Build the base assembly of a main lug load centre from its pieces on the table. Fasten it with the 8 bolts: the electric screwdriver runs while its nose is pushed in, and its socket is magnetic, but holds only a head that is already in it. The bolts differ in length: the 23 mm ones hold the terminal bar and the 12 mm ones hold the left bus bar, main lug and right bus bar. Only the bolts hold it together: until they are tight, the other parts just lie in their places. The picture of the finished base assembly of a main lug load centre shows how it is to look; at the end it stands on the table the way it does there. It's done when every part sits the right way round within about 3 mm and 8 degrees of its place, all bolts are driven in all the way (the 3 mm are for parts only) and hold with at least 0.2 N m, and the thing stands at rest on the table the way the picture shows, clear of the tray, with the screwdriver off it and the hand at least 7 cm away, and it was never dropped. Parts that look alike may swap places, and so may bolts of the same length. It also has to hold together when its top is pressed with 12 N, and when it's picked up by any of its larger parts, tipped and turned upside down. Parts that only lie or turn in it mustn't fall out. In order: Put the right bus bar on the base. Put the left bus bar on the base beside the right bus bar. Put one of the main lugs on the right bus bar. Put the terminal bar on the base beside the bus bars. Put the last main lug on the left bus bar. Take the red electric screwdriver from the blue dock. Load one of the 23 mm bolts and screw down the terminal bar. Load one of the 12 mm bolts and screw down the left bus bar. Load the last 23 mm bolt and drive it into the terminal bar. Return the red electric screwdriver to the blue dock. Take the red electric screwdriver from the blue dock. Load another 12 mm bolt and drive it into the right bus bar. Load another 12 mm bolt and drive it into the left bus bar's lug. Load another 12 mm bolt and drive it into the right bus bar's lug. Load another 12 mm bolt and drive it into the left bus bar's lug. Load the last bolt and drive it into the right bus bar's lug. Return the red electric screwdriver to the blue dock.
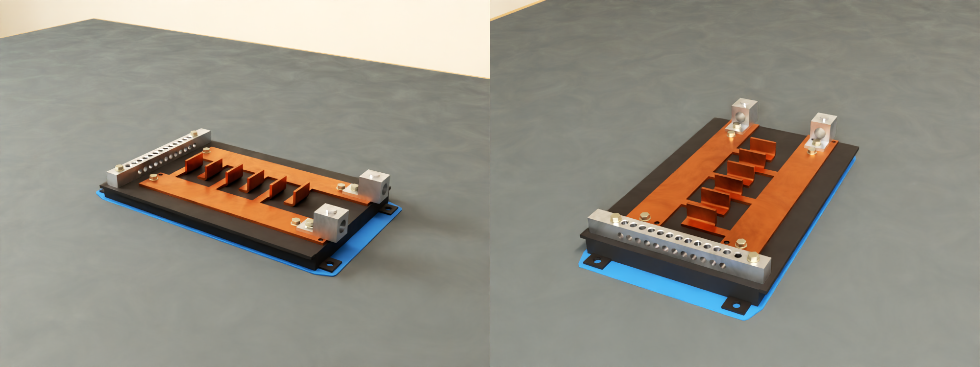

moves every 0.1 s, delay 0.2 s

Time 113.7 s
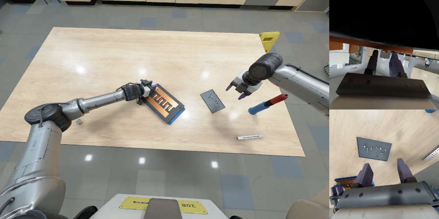C569 R589624321497600499572501430062e634566255 L481648351560551562429498570030e388601281

L500485500
L500482500
L500482501
L500486500
L500490500
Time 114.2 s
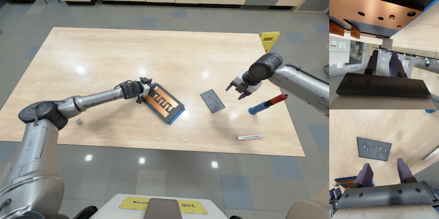C569 R589624321497600499572501430062e634566255 L481642351560551562429498570030e386598282

L500495500
hold
hold
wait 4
B496500493
B488500478
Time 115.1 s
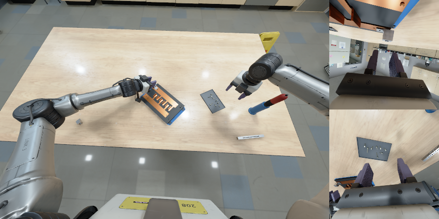C569 R589624321497600499572501430062e634566255 L481638351560551562429498570030e386595282

B478500460
B470499446
B466498439
B467497441
B473496451
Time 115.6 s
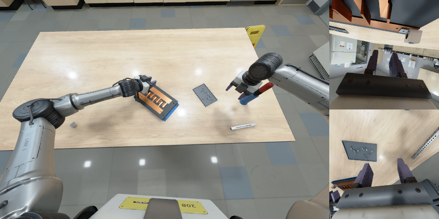C568 R596626317497600499569501428062e638569249 L489640350562551560431498573030e391597284

B482496466
B493498485
hold
hold
hold
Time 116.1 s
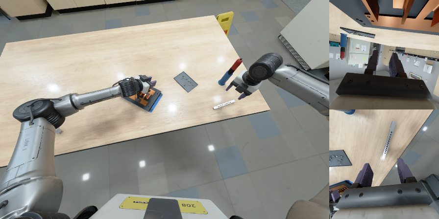C570 R590624320497600499572501431062e634566255 L482639349560551562428498570030e386595281

hold
hold
hold
hold
hold
